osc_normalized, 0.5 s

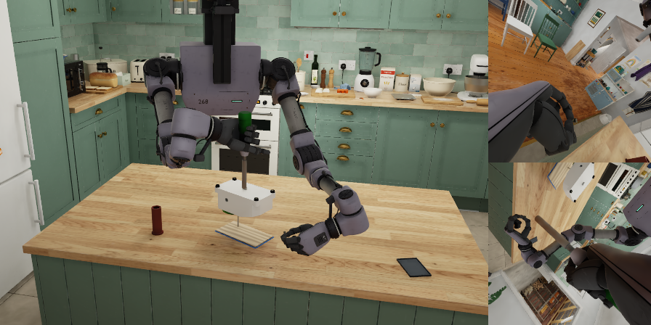R 571 70 525, 37 92 -14, -89 31 -33, 0, tips 33 78 94, 26 110 121, 5 38 67, -11 32 64, -25 28 65. L 496 152 211, -67 -67 -32, -74 63 24, 0, tips 15 -39 108, 21 -50 109, 5 -44 67, -12 -42 59, -27 -39 53. Base. Camera 1739 -163 901, -93 14 -33, 14 99 1

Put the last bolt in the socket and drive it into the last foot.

[0.000, 0.000, 0.000, 0.000, 0.000, 0.000, 1.00, 0.000, 0.000, 0.000, 0.000, 0.000, 0.000, 0.000, 0.000, 0.000, 0.000, 0.000, 0.000, 0.000, 0.000, 0.000, 0.170, -0.390, 0.409, -0.041, 0.452, 0.065, 1.00, 0.000, 0.000, 0.000, 0.000, 0.000, 0.000, 0.000, 0.000, 0.000, 0.000, 0.000, 0.000, 0.000, 0.000, 0.000, 0.000, 0.000, 0.000]
